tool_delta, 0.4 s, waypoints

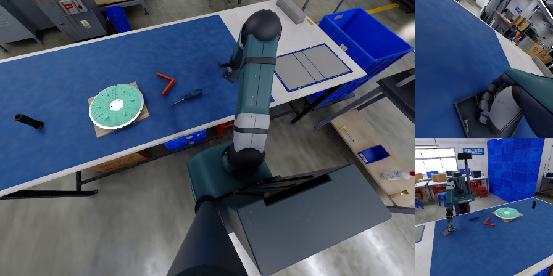R 144 713 749, -6 100 3, 15 -2 99, 0, tips 18 40 104, 19 54 106, 7 45 63. Base. Camera 710, 0 93 36, 100 0 0

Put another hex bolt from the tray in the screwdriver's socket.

R500499497500500500500t500502500i500499500m500500500 B500500500
